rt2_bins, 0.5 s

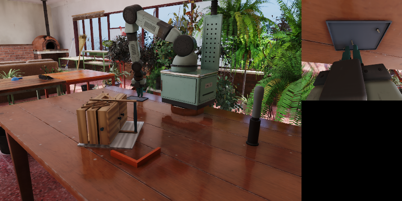R -12 -412 789, -21 -11 -97, 46 -89 0, 12. Camera 1039 683 1165, -70 -66 -27, -68 73 -1

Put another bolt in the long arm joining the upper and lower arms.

0 130 125 122 128 128 130 222
